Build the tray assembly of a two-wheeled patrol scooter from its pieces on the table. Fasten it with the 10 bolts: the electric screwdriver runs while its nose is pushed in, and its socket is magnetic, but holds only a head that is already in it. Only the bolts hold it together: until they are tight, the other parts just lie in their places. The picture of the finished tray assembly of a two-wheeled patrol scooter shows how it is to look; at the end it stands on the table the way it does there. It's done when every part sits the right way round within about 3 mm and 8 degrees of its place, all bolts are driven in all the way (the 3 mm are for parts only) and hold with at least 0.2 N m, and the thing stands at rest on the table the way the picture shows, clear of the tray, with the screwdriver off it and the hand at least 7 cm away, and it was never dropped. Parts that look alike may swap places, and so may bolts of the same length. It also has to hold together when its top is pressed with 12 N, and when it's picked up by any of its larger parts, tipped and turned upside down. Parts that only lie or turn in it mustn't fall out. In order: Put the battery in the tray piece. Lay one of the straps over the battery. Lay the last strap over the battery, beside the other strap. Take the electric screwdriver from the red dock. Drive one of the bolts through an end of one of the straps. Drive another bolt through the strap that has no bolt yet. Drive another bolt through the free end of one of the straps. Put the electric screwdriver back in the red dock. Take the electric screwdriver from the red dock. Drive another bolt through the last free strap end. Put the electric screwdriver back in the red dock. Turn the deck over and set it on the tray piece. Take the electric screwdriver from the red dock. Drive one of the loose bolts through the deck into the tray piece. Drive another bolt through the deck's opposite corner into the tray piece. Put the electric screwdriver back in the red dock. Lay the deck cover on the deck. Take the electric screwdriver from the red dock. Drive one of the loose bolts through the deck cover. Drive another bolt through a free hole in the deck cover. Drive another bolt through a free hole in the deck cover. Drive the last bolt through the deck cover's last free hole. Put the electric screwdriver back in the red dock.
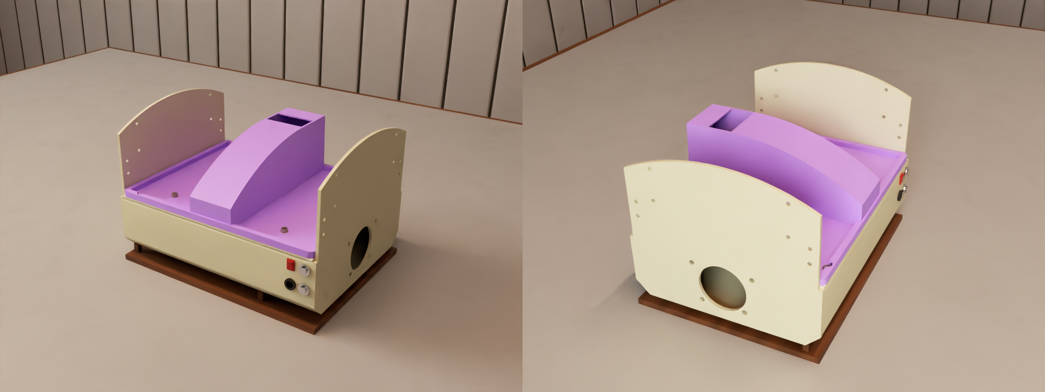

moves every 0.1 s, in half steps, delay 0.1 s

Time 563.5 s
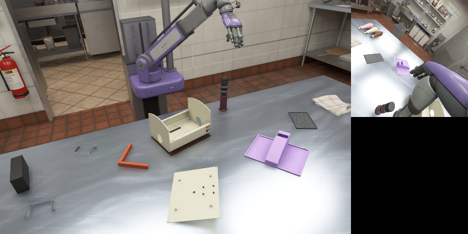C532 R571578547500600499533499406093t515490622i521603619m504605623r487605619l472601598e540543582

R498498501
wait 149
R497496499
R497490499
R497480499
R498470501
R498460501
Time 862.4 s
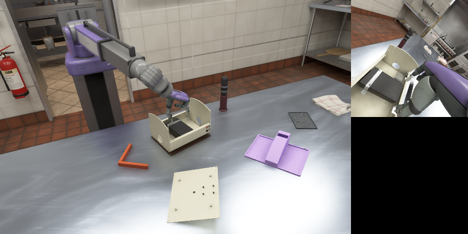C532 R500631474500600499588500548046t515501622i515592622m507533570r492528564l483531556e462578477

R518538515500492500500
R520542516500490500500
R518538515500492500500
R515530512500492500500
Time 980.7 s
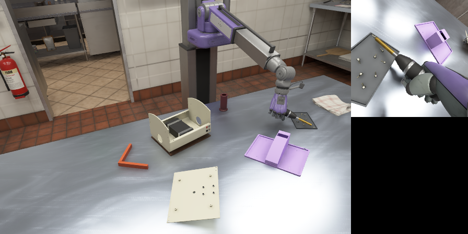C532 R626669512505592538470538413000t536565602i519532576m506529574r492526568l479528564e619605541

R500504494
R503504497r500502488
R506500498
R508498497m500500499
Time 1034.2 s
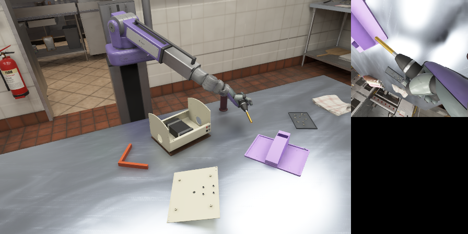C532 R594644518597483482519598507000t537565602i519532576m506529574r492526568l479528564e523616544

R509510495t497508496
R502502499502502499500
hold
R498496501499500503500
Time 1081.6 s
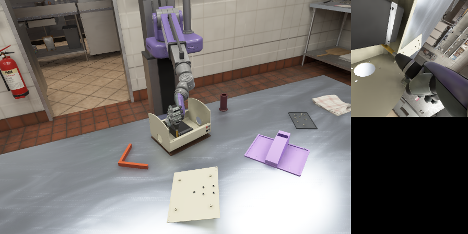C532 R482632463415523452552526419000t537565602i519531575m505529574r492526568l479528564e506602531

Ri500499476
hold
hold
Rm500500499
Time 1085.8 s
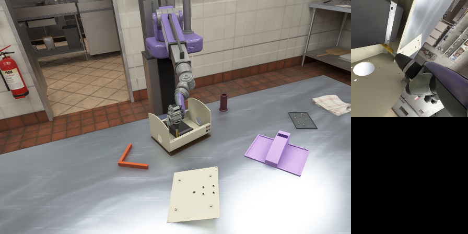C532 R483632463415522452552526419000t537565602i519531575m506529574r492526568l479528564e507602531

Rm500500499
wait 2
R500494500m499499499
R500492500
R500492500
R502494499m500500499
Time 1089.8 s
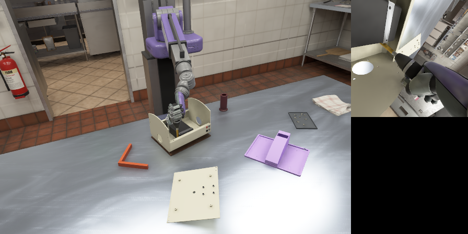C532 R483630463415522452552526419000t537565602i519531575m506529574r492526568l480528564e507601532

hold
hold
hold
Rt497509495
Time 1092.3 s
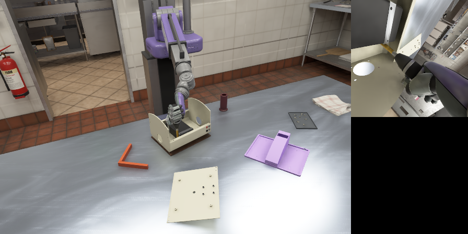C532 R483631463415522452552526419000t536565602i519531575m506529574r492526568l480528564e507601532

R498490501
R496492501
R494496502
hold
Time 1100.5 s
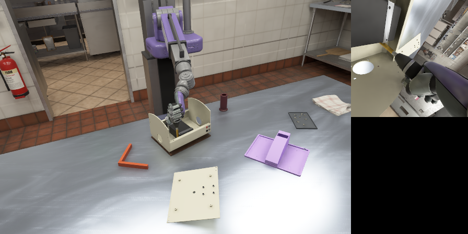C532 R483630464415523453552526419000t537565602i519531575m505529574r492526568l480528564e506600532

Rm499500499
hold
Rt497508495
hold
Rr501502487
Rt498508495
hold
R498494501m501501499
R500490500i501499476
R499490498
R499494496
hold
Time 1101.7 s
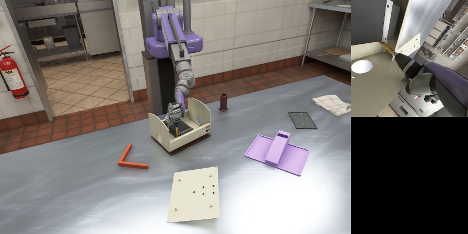C532 R483629463415522452552526419000t537565602i519531575m506529574r492526568l480528564e506600531

Rm500500499r500501486
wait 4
Rm500499499
hold
Rr499502486l504500496
R499500503
hold
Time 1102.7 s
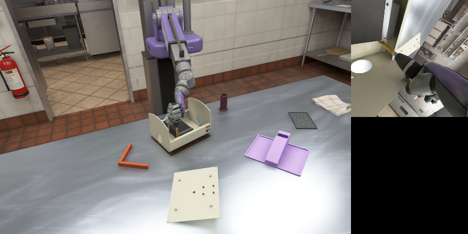C532 R482629463415522452552526419000t537565602i519531575m506528574r491526568l480528564e506600531

R499502503i500499476l504501496
hold
R498500501
R498500501
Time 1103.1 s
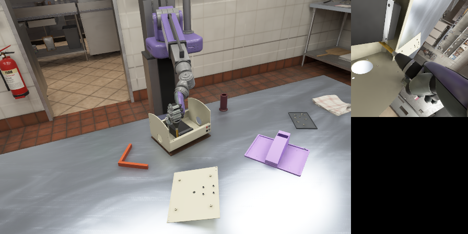C532 R482630463415522452552526419000t537565602i519531575m506528574r491526568l480528564e506600531

Rm499500499
R501500502l504502497
R501500502r500502487
hold
Rm500501499
hold
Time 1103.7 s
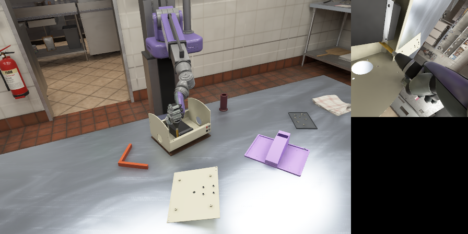C532 R482630463415523453552526419000t537565602i519531575m505529574r492526568l480528564e506600531

hold
Rm501500499
Rr500503487
hold
Rt497508495
hold
R501502504
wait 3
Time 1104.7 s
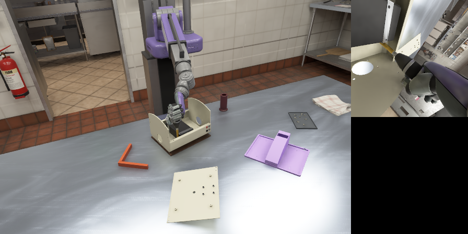C532 R483630463415523453552526419000t537565601i519531575m506529574r492526568l480528564e506600531

R498502501r500502486
Rm500499499
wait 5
Rm500500499
hold
hold
hold
hold
R500502500t496508495
R500504500
hold
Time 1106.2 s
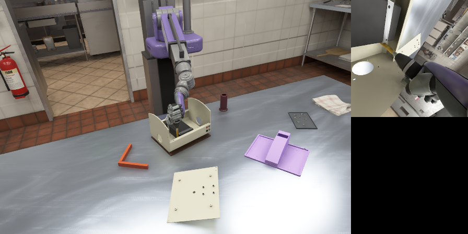C532 R482631463415523453552526419000t537565601i519531575m506529574r492526568l480528564e506601531

R499502503m500501499
hold
hold
hold
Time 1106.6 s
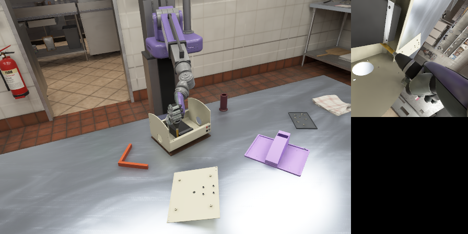C532 R482631463415523453552525419000t536566601i519531575m505529574r492526568l480528564e506601531

Rm500500499
R500504500t497508495
hold
hold
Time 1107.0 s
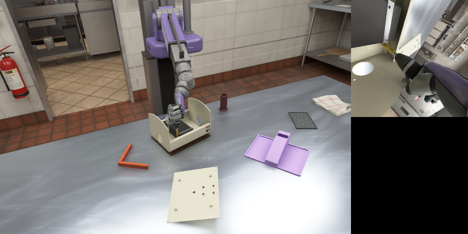C532 R482631463415523453552525419000t536566601i519531575m505529574r492526568l480529564e506601531

hold
Rt498508495
Rm500499499
hold
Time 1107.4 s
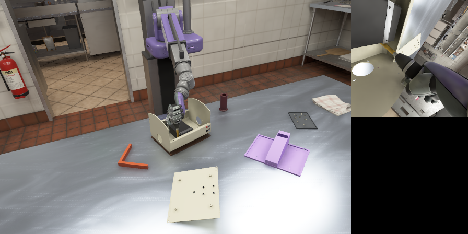C532 R483631463415524453552525419000t536566601i519531575m505529574r492526568l480529564e506601531

hold
Rr500503486
hold
hold
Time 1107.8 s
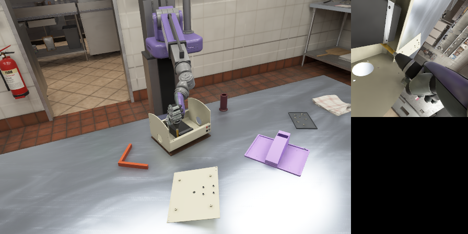C532 R483631463415524453552525419000t537566601i519531575m505528574r492526568l480529564e506601531

hold
hold
Ri501499476
hold
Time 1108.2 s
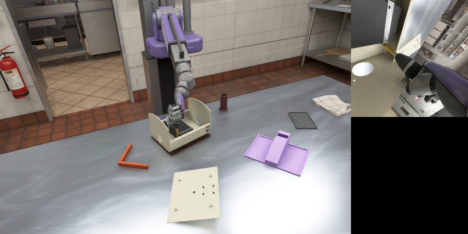C532 R483631463415524453552525419000t537566601i519531575m505528574r492526568l480529564e506601531

Rm500500499
hold
R499500503l504501496
R501494502
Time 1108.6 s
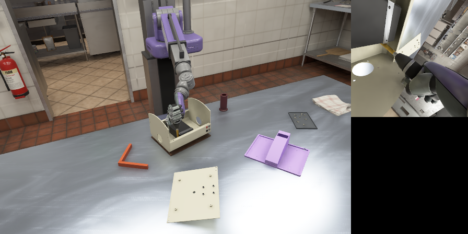C532 R483631463415524453552525419000t537566601i519531575m505529574r492526568l480529564e506601531

R501494502m501501499
R501496502
hold
Rm500500499
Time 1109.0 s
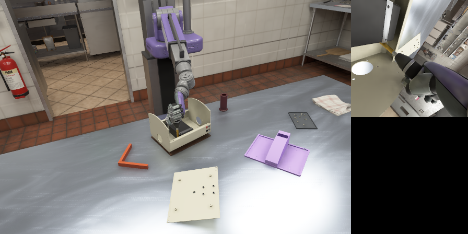C532 R483630463415523453552525419000t537566601i519531575m506529574r492526568l480528564e507600531

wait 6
Rm499500499
R501496502
R501492502
R500490500
R501492497
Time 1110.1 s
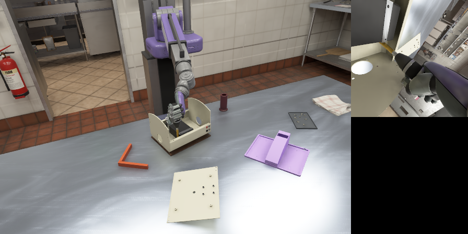C532 R483629463415522452552526419000t537566601i519531575m505529574r492526568l480528564e507600531

Rm500499499
hold
hold
Rm501500499
Ri500499477
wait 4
R499500503
hold
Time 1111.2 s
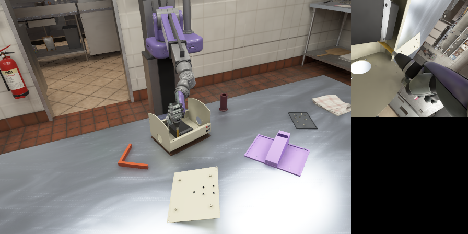C532 R483629462415522452552526419000t537566601i519531575m506529574r492526568l480528564e507600531

R500502500
R500502500r500502485
hold
R499500503m499500499
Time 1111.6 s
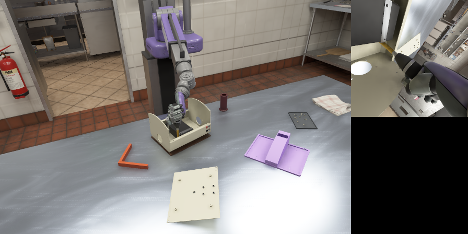C532 R483630462415522452552526419000t537566601i519531575m506529574r492526568l480528564e507600531

Rt497509495
R499500503
Rm500501499
hold
hold
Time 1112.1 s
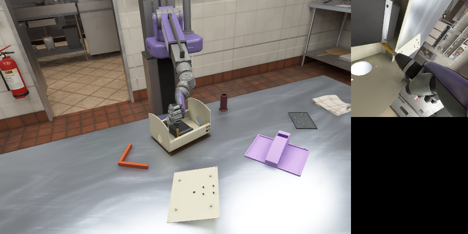C532 R483630462415523453552526419000t537565602i519531575m505529574r492526568l480528564e507600531

hold
Rl504501497
hold
Rm501500499
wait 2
R499496503
R499492503
R499492504m500499499r499503486
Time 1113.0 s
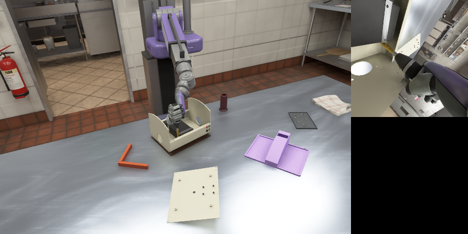C532 R483630463415523453552526419000t537565602i519531575m506529574r492526568l480528564e507600531

R501494508
R499496509
hold
hold
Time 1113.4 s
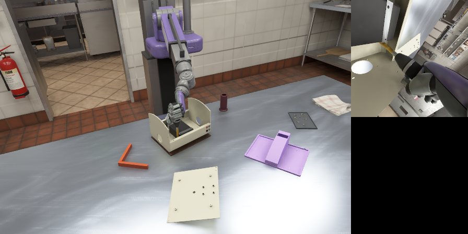C532 R483629463415522452552526419000t537565602i519531575m505529574r492526568l480528564e507600532

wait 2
Rr500503486
hold
Rl504501496
hold
Rm499500499
hold
R501500502t496509495
R501502502
R501502502m500501499
R499500503
R499500503
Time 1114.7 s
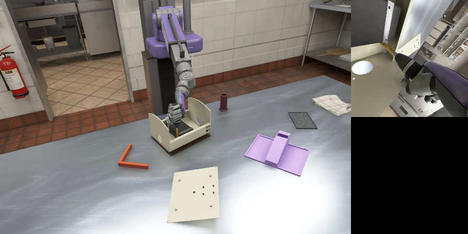C532 R483630463415522452552526419000t536565603i519531575m505529574r492526568l480528564e507600532

Rt497509494i501499476m501500499
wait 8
Rt498509495m500499499
R501498502
R501494502
R501490502r500503486
R496490501t497509494
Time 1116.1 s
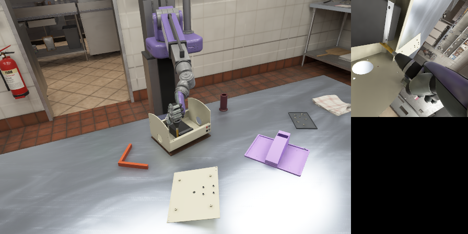C532 R483630463415522452552526419000t537565603i519531575m506528574r492526568l480528564e507600532

R494494500m500500499
hold
Rt497509494
hold
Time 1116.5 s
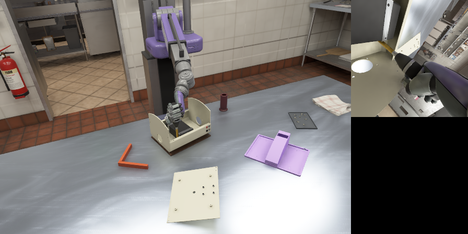C532 R482629463415522452552526419000t537565602i519531575m506529574r492526568l480528564e506600532

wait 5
R499498503m500501499
R499500503
R499502503
R499502503
Rm500500499
R499500503
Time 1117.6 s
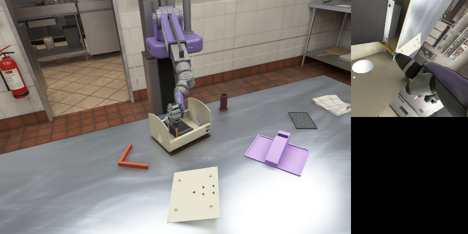C532 R482630463415522452552526419000t537565602i519531575m506529574r492526568l480528564e506600532

hold
R498500501i500499477
hold
Rm500499499
R501500502
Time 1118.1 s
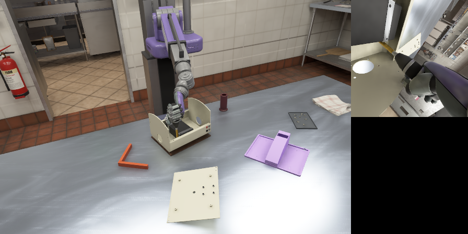C532 R482630463415523453552526419000t537565602i519531575m506529574r492526568l480528564e506600531

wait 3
Rl504502497
Rm500500499
hold
R498498501l504501496
R498494501
R501492502
R506492500r500502485
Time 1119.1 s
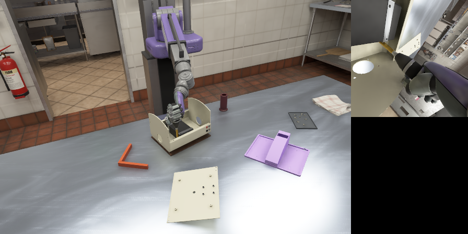C532 R482630463415523453552526419000t537565602i519531575m505529574r492526568l480529565e506600532

R508494499
R506496500
hold
hold
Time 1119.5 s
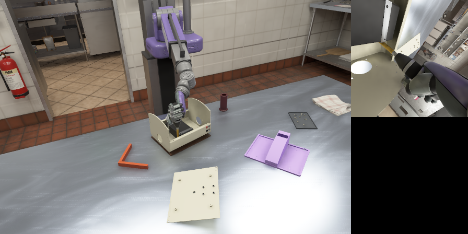C532 R483629463415522452552526419000t537565602i519531575m505529574r492526568l480529564e507600531

hold
Rm500501499
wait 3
Rm500500499
R501500502
R501502502
R501502502
hold
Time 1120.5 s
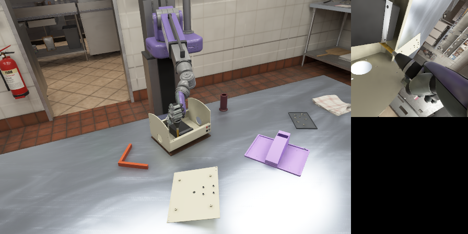C532 R483630463415522452552526419000t537565602i519531575m505529574r492526568l480529564e507600531

R499500503m500499499
hold
hold
Rr499503486
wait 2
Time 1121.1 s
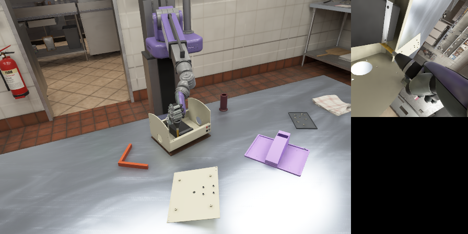C532 R483630463415522452552526419000t536565602i519531575m505529574r492526568l480528564e507600531

hold
Rl504500496
Rr500503486
hold
Rt496508495i501499476
Rm500500499
R501498502l504501496
R501494502
R499490504
R496490508m501501499
R494494508
R496496506t497508495
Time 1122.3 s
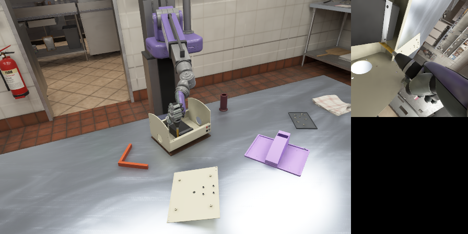C532 R483629464415522452552526419000t536565602i519531575m506529574r492526568l480528564e507600532

Rm500500499l504502497
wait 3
Rt498508495l504501496
hold
Rm499500499
hold
R499500503
hold
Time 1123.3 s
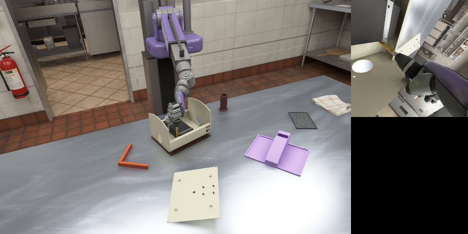C532 R483629464415522452552526419000t537565601i519531575m505529574r492526568l480529565e507600532

R499502503m500499499
hold
R501500502
R501500502
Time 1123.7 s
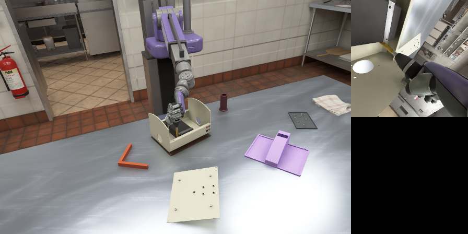C532 R482630464415522452552526419000t537565601i519531575m505529574r492526568l480529565e506600532

Rm501500499
R499500503
Ri500499477
hold
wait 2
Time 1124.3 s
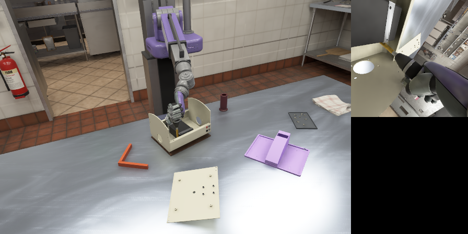C532 R482630464415522453552526419000t537565601i519531575m506529574r492526568l480529564e506600532

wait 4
R501498502t497509495
R501494502m499501499
R500492500
R499492496
R498494494
